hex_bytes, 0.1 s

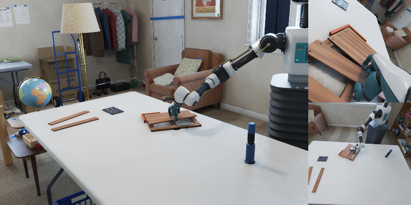R 89 666 1792, -2 100 -1, -30 0 95, 25, tips 16 20 107, 16 75 107, 7 45 63, -10 43 56, -22 42 51. Base. Camera 692, -1 29 96, 100 4 0

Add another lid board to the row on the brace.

7ED7FC82B80E8307EFE56800800800800800800800800800800800800800800800800800800
